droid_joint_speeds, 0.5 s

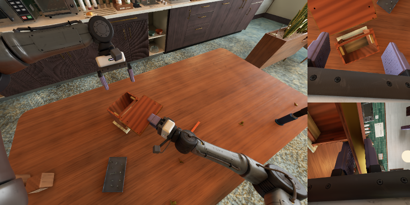R joints 57 30 -82 120 -7 -16 -23, 428 92 202, 31 95 0, -1 0 100, 22. L joints 120 48 -114 92 141 -93 82, 480 243 348, -40 -35 -85, -67 75 0, 94. Torso joints 267. Base. Head 17 55. Camera 228 21 645, 55 17 -82, 29 -96 0

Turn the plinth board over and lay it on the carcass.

[0.03, -0.43, -0.02, -0.44, 0.00, 0.01, -0.02, 1.00, 0.00, 0.00, 0.00, 0.00, 0.00, 0.00, 0.00, 0.00, 0.000, 0.000, 0.000, 0.000, 0.00, 0.00]
